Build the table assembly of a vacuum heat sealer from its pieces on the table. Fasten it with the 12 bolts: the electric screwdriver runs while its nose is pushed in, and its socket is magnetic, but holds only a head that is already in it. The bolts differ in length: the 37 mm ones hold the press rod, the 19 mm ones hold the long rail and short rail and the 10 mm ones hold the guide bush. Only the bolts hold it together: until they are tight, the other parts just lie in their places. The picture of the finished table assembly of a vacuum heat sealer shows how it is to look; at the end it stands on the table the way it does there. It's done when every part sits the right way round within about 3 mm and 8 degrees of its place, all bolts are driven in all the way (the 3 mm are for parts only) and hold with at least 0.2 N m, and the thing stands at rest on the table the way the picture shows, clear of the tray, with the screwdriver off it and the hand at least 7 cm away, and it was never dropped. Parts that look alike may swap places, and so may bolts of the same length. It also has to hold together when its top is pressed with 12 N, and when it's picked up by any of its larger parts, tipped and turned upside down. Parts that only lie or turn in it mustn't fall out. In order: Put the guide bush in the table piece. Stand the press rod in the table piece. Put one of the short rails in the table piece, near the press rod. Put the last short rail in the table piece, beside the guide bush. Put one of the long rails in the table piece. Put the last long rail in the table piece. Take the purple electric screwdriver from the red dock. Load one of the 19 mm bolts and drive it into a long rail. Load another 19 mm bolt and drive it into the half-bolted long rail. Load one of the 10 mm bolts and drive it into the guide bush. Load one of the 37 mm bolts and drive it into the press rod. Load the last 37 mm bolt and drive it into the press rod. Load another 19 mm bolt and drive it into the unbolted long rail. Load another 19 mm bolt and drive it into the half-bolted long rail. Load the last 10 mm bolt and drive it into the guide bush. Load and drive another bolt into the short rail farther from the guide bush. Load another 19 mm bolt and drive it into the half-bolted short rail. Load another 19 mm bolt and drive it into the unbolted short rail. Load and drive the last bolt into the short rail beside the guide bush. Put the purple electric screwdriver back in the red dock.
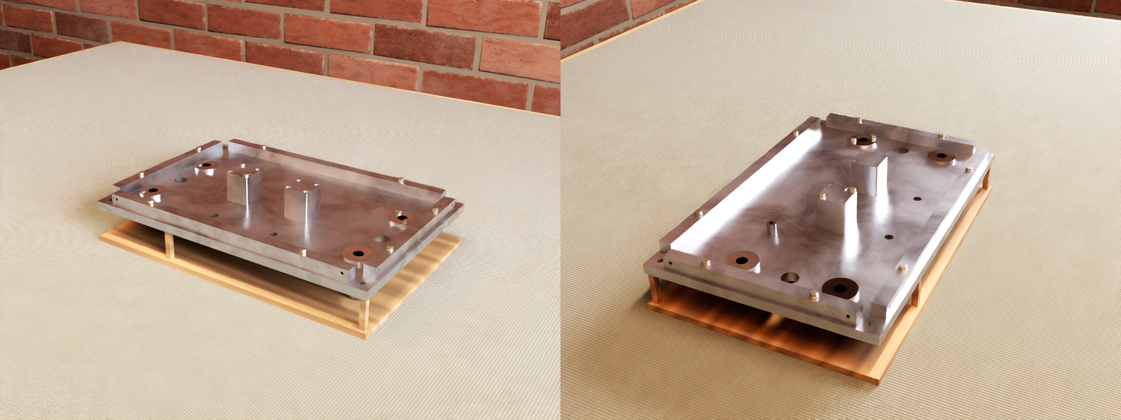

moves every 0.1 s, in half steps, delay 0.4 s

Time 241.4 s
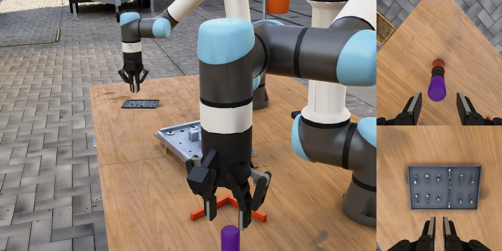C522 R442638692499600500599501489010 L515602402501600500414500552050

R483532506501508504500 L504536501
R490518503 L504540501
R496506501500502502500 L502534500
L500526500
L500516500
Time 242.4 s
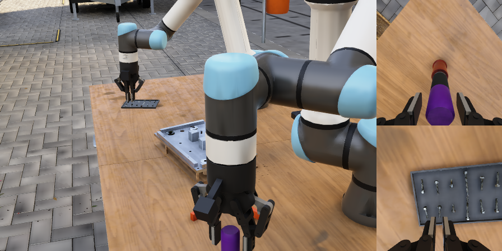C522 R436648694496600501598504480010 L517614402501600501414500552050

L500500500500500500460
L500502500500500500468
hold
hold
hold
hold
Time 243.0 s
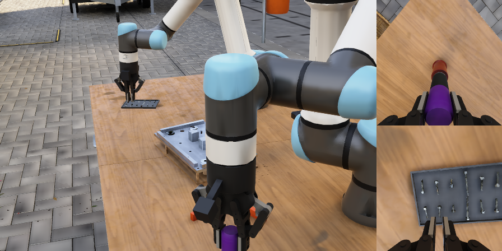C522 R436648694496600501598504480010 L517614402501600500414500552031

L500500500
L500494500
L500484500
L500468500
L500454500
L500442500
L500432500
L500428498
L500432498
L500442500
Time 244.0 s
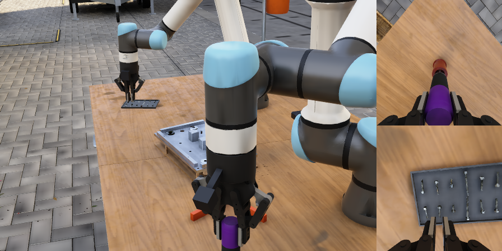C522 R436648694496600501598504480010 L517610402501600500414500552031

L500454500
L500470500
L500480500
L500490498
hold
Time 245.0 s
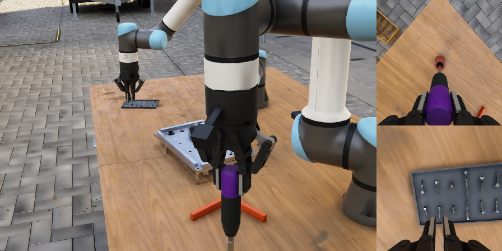C522 R436648694496600501598504480010 L517586402501600500414500552031

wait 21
R500506502
R500510502
R500512500
R500510500
R500512500
R500512500
R500512500
R500510500
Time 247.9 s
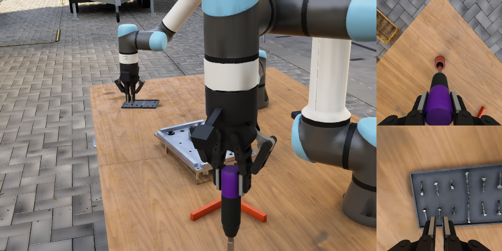C522 R436649694496600501598504480010 L517586402501600500414500552031

hold
R500504500
R500504500
R500506500
R500504500
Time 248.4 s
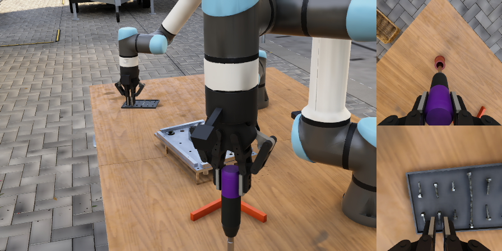C522 R436653694496600501598504480010 L517586402501600500414500552031

R500504500
R500500500
hold
hold
hold
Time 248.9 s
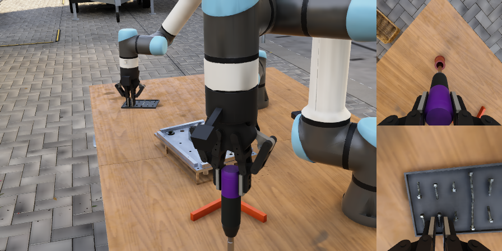C522 R436654694496600501598504480010 L517586402501600500414500552031

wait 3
R500500500500500500503
R500500500500500500503
R500502500500500500495
hold
hold
R500502500
hold
hold
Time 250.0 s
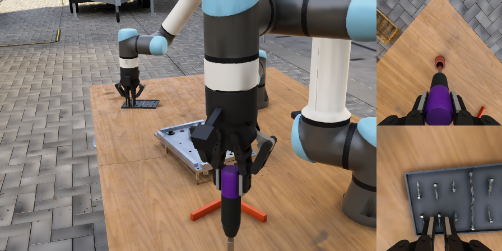C522 R436653694496600501598504480005 L517586402501600500414500552031

hold
R500500502
hold
R501500504
R501500504
R500502502
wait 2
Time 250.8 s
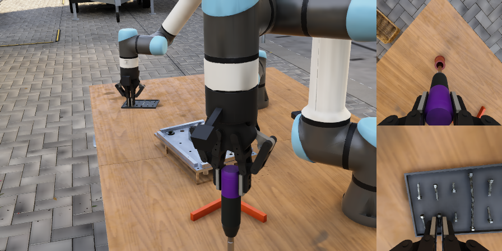C522 R436654695496600501598504480006 L517586402501600500414500552031

R500502500500500500494
hold
hold
hold
hold
hold
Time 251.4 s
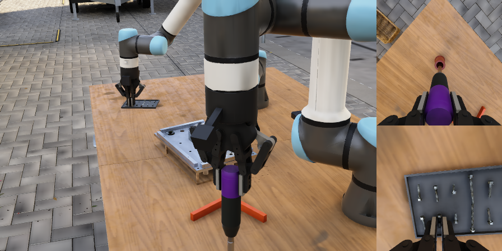C522 R436654695496600501598504480003 L517586402501600500414500552031

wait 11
R500500500 L500498502
R500494500 L502498514
R502486498500502498500 L502498528
R509478491497506496500 L505494548
R522472481495510493500 L508494570
R540472466492520485500 L508494590
R556476452490530475500 L510494602
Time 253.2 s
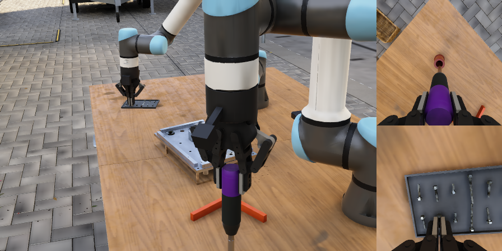C522 R436653695496600501598504479002 L517586404501600500414500552031

R568482438488536469500 L510492602
R575484431487540465500 L510494600
R577486429489542463500 L510492600
R575488431493540463500 L510492602
R573488431494538460500 L510494602
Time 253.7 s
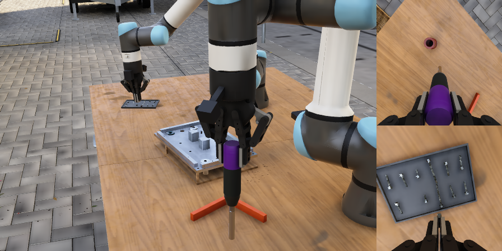C522 R444647688507600496593492465002 L519585424501600500414501552031

R573486433494538460500 L510494602
R573486433496536460500 L510494600
R577486431500536458500 L508494602
R577486431502534455500 L508494600
R577486431504534455500 L508494600
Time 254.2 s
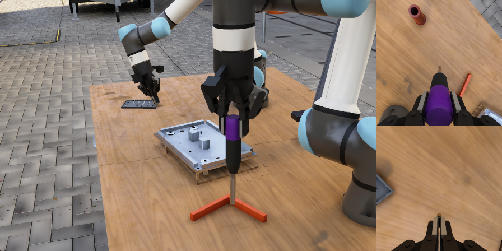C522 R466643667536591479563460434002 L523584454501600500414501552031

R577486431506532455500 L508494600
R577486431506530453500 L510494602
R575486431508528453500 L511492608
R570486434510524454500 L509494606
R571486433511524452500 L508494604
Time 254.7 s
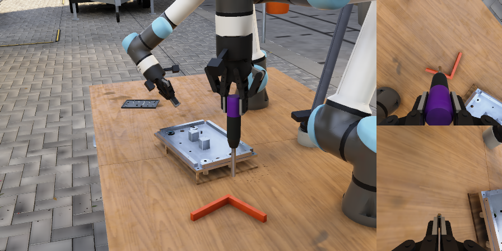C522 R487639648558574466520446418002 L525583482501600500414501551031

R575484431511522450500 L510494600
R579484428513520450500 L510494602
R577484431515518449500 L508494604
R575484433517514449500 L508494600
R572484435517512449500 L507494596502500502500
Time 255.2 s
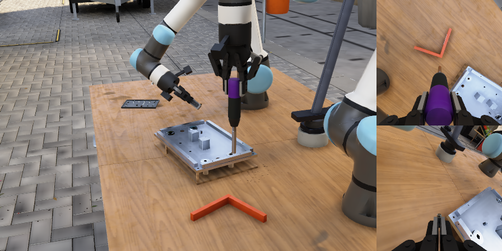C522 R505636632574551457482453414002 L528582507501600500414501551031

R564486441514510454500 L508494602
R552490450511508464500 L508496604
R536494467509504475500 L508496600
R522496481506502483500 L508496598
R511498490503502490500 L508496604
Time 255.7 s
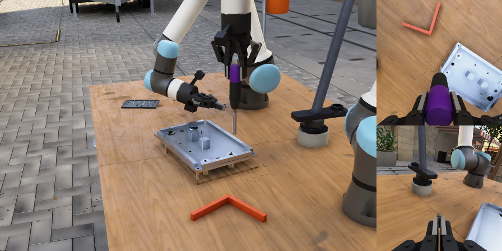C522 R528631611585518450452486413002 L531581538500600500414500551031

L508496604
L508494604
L508494600
L508494600
L508496602
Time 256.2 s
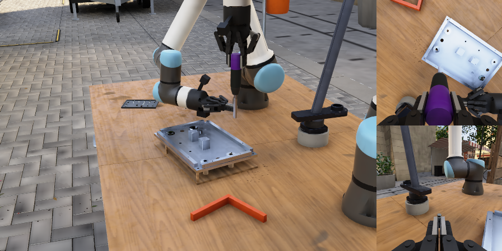C522 R535629604586505449449500414002 L534580566500600500414500551031

L506496590
L504496574
L503498552
L500498530500500500500
L498498514
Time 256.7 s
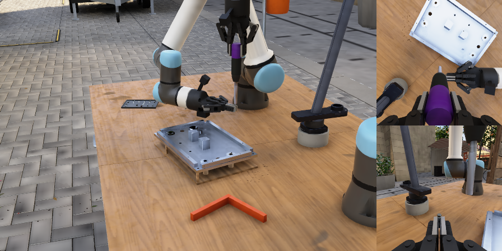C522 R535629604586505449449500414002 L537578591500600500414500551031

hold
hold
hold
hold
hold
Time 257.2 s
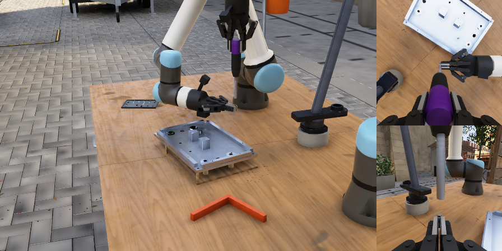C522 R535629604586505449449500414002 L538578603500600500414500551031

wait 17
L500500500
L502502500
L502504500
L500504500
L500504500
L500504500
L498504500
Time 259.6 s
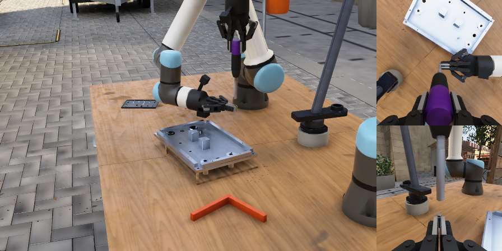C522 R535629604586505449449500414002 L538579603500600500414500551031

L498504500
L500504500
L500504500
L500504500
L500504500
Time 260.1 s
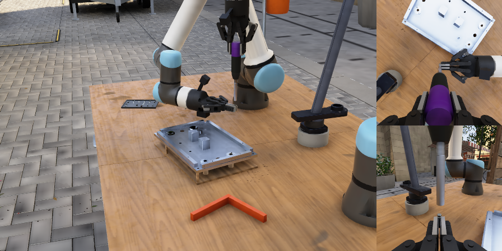C522 R535629604586505449449500414002 L538580603500600500414500551031

L502504500
L502504500
L500504500
L500504500
L500504500
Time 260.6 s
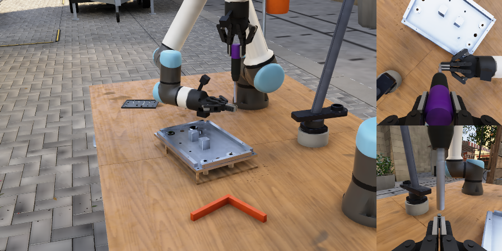C522 R535629604586505449449500414002 L538582603500600500414500551031

L500504500
L500504500
L500504500
L500504500
L500498500
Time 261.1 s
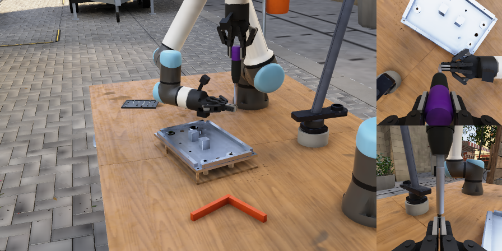C522 R535629604586505449449500414002 L538584603500600500414500551031

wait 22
L500498500
L500494500
L498492502
L500494502
hold
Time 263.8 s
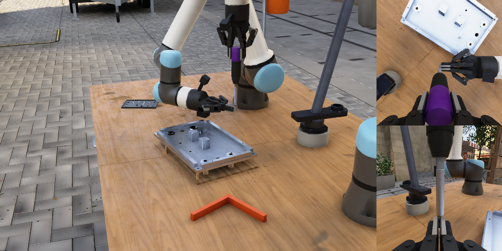C522 R535629604586505449449500414002 L538584603500600500414500551031

L500500500
L500504500
L500506500
L500504500
L500504500
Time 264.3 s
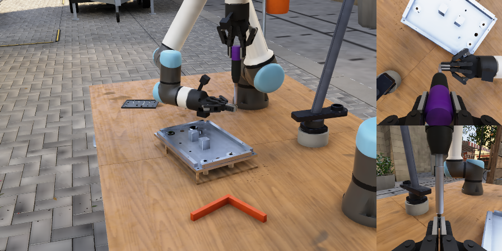C522 R535629604586505449449500414002 L538583603500600500414500551031

L500504500500512500500
L502504500500540500500
L502504498500564500500
L502500498500572500500
L500500498500574500500
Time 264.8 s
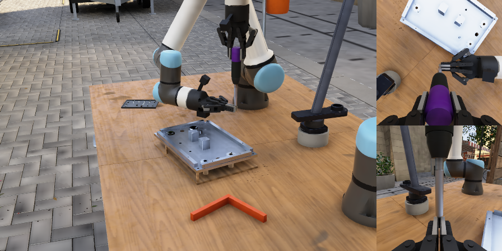C522 R535630604586505449449500414002 L538584603500600500415500552031

L499502496500572500500
L497502496500572500500
L498502498500570500500
L498500500500548500500
L500500502500492500500
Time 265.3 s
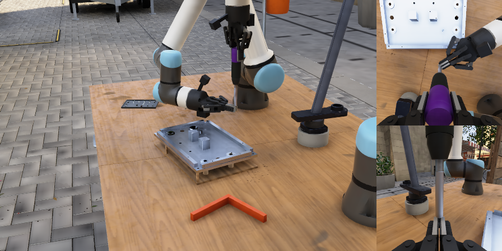C522 R535630604586506449449500414001 L538585603500600500461500592031

L500500502500460500500
L500500500500470500500
L500500500
hold
hold
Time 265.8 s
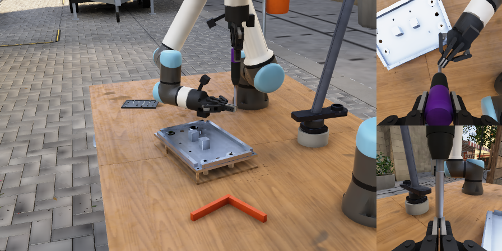C522 R535630604586506449449500414002 L538585603500600500494500600031

hold
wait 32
R500500500500500500514
R500500500500500500506
hold
hold
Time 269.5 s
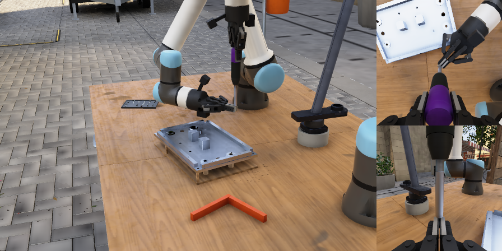C522 R535630604586505449449500414001 L538585603500600500481500598031

hold
hold
hold
hold
hold
R494500503
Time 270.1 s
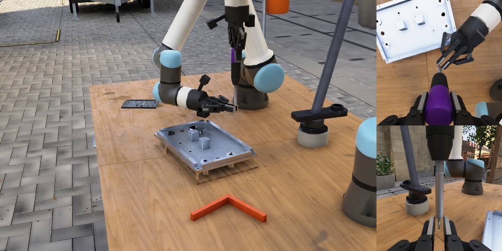C522 R535630604586505449449500414012 L538585603500600500481500598031

R489498508 L500496500
R478500517502500502500 L500494500
R463502527506500503503 L500490500
R450506543517500506500 L500490498
R441510557526502511494 L497490494500498500500
R438512565534504515500 L487492482500492500500
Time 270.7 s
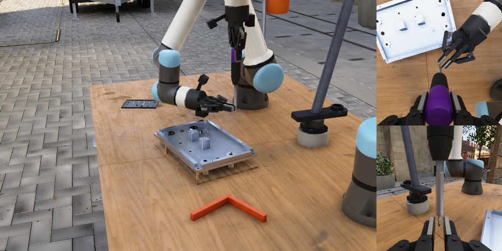C522 R534629605586505449449500414012 L538585603500600500481500598031

R437514569539504519500 L477496465500486500500
R436516574541506521500 L466502446500480500500
R432518578543508520500 L458506433498474500500
R431520582545510522500 L451506424498470502500
R431520582543512522500 L449508424500468502500
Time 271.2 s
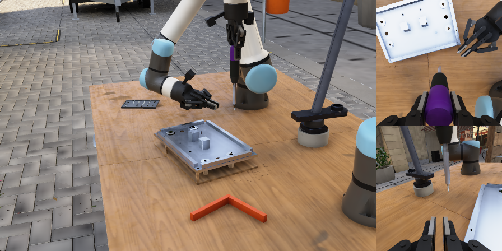C522 R518632620583525449445514417010 L536583600500600501477500597031

R429520583544514524500 L446508417500466500500
R430522580542516524500 L445510413498466500500
R429522583542518526500 L445510411498466500500
R428520581540518527500 L448506416498468500500
R428516579538520527500 L446506419498468500500
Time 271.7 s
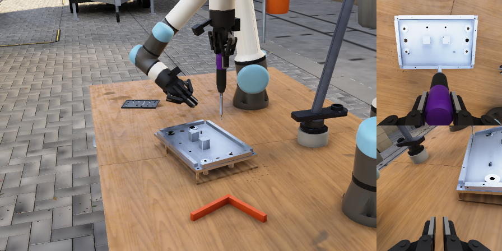C522 R500637642570557457433532433010 L524585581500600501452499588031

R430514580536522527500 L444508419498468500500
R432514580534522528500 L449512422498468500500
R434514576532522528500 L456514431498472502500
R432516576530524530500 L466516446498480502500
R428518579531526532500 L474518461500486500500
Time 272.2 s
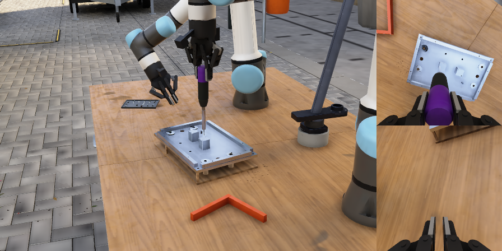C522 R480642664547584472415534461010 L509588557500600501427500569031

R436516574526524531500 L485514480500492500500
R441512567522522529500 L495510493498496500500
R455510553517518524500 L500504500
R470508532512512516500
R484504516507506509500
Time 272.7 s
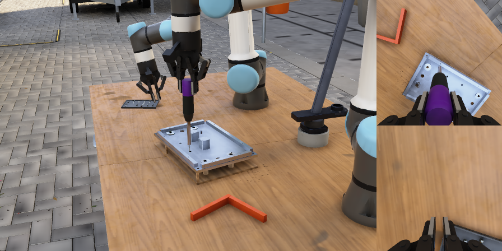C522 R462646685519598490402518490010 L499592542500600501415500552031

hold
R498500500502500502500
hold
R500500500
hold
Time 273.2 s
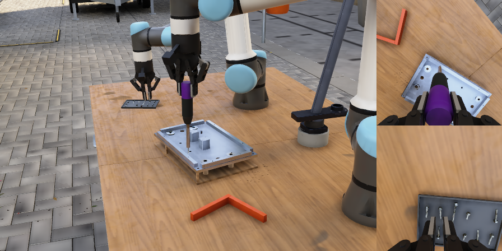C522 R453648696504600500400504503010 L499593542500600500414500551031

hold
hold
hold
hold
hold
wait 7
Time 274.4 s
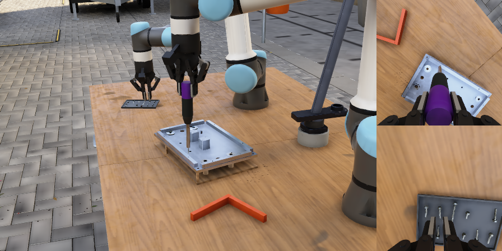C522 R453648696503600500400503503010 L499593542500600500414500552031

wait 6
L500500500
R500504500 L498504502
R500508500 L499506504
R500510500 L501508504
R500510500 L500508502
R500510500 L500506500
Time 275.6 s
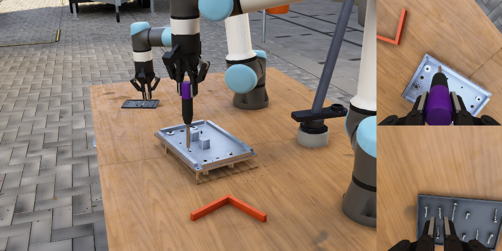C522 R453648696503600500400503503010 L499594542500600500414500552031

R498510502 L500504500
R498508502 L498506500
R500508500 L498506500
R500510500 L500508500
R500510500 L502508500
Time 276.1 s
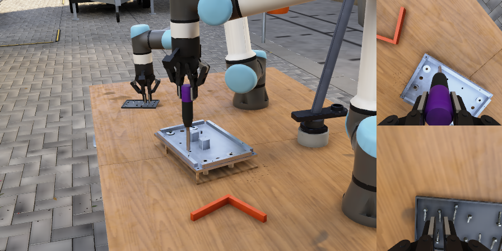C522 R453651696503600500400503503010 L499596543500600500414500552031

R500508500 L500506500
R500504500 L498502500
L498500498
R500500500500498500503
R500500500500498500503 L502498500
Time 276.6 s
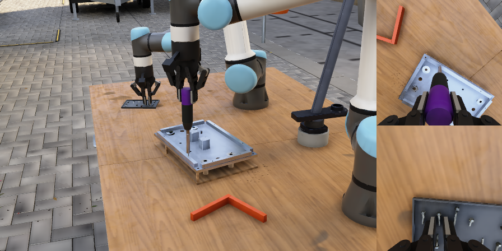C522 R453653696503600500400503503010 L498598543500600500414500552031

R500500500500500500497 L504498499
hold
L500498502
R500500498
L498498502
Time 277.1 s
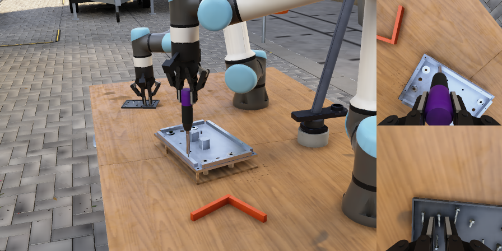C522 R453653696503600500400503502013 L498599543500600500414500552031

R499500496
R499500496 L498498500
R500502498 L500502498
L500508498
R500502500 L500510500
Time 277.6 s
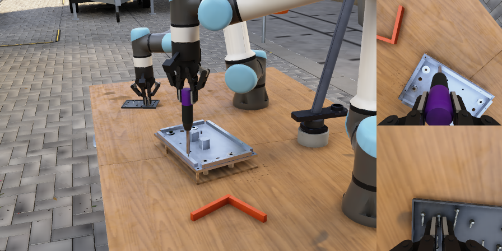C522 R453654696503600500400503502006 L498599543500600500414500552031

R500502500500500500494 L500508500
L502512500
L502514500
L500512500
hold
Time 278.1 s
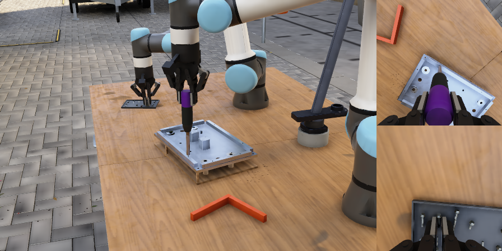C522 R453654695503600500400503502004 L498600543500600500414500551031

hold
hold
hold
hold
hold
